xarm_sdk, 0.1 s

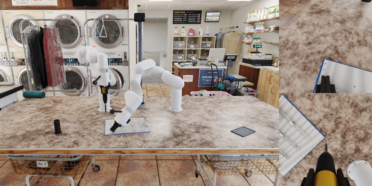R 295 -279 247, 0 2 -100, -57 -82 -1, 35. L 526 -185 42, 30 -64 -71, -90 -43 0, 0. Camera 1715 -6 627, -96 0 -27, 0 100 0
right.set_servo_cartesian([294.6, -278.6, 247.2, -179.3, 0.5, -34.9])
right.set_gripper_position(336)
left.set_servo_cartesian([526.5, -185.4, 41.8, 179.9, -45.0, -64.6])
left.set_gripper_position(0)

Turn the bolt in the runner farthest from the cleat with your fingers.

right.set_servo_cartesian([294.6, -278.7, 248.3, -179.3, 0.5, -34.9])
right.set_gripper_position(0)
left.set_servo_cartesian([526.5, -185.4, 39.8, 179.9, -45.0, -64.6])
